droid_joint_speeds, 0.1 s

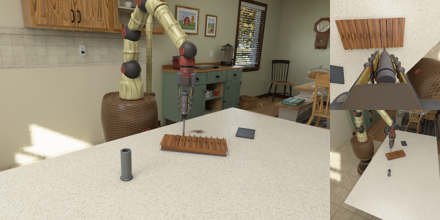R joints 2 5 32 96 0 49 49, 543 -18 176, -3 1 -100, -78 -63 2, 32. Torso joints 154. Base. Camera 1313 -823 474, -72 64 -27, 66 76 2

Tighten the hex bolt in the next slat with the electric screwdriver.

[0.00, 0.00, 0.00, 0.00, 0.00, 0.00, 0.00, 1.00, 0.000, 0.000, 0.000, 0.00]
